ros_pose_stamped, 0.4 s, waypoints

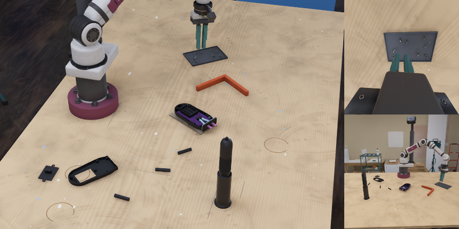R 286 387 58, -1 -7 -100, 86 51 -4, 10. Camera 686 -1460 1160, -21 77 -60, 96 26 -1
pose: {position: {x: 0.2860, y: 0.3866, z: 0.0582}, orientation: {x: 0.495, y: 0.868, z: -0.033, w: 0.015}}
gripper: {position: 0.0101}

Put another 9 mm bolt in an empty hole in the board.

pose: {position: {x: 0.2768, y: 0.4206, z: 0.0396}, orientation: {x: 0.473, y: 0.881, z: 0.011, w: -0.020}}
gripper: {position: 0.0201}
